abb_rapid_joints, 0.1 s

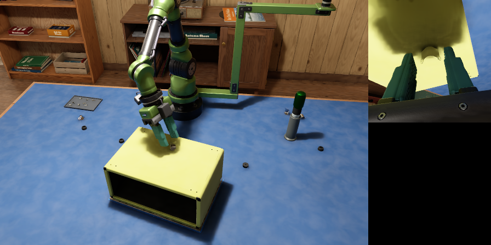R joints 24 12 16 109 9 62 -100, 413 13 183, 21 36 -91, -86 51 0, 39. Camera 1140 166 814, -78 -11 -61, -13 99 -1
MoveAbsJ [24.2,12.2,15.5,108.5,8.7,62.0,-99.6], vmax, fine, tool0;
g_MoveTo 39.2;

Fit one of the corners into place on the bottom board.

MoveAbsJ [23.8,13.4,15.8,109.0,9.4,60.1,-99.7], vmax, fine, tool0;
